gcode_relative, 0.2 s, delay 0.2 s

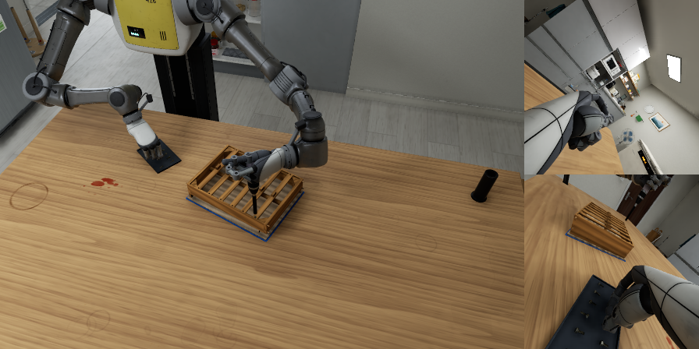R 465 128 776, -3 3 -100, 63 78 0, 0, tips 19 45 122, 20 56 123, 7 48 68, -11 46 60. L 669 475 1061, -5 -100 7, -100 5 1, 0, tips 25 -82 121, 25 -87 104, 5 -36 68, -13 -35 65. Base. Camera 1395 764 1816, -66 -18 -73, -25 97 -1

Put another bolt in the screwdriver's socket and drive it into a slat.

T1 G91 G1 X4.0 Y2.3 Z14.0 A-5.5 B-7.9 C5.7 S0.0
T2 G91 G1 X-5.6 Y-38.8 Z10.8 A-1.6 B0.2 C-5.1 S0.0
